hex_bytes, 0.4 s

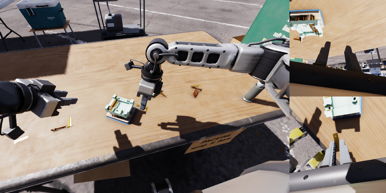R -6 381 288, -20 96 -19, 24 24 94, 10. L -254 311 267, 18 74 65, -85 -21 48, 34. Base. Head -15 49. Camera 494, 0 75 66, 100 0 0

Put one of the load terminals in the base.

B3D7187AD9F6874E45EFA85E7E38007CD77D897B07800800800800800
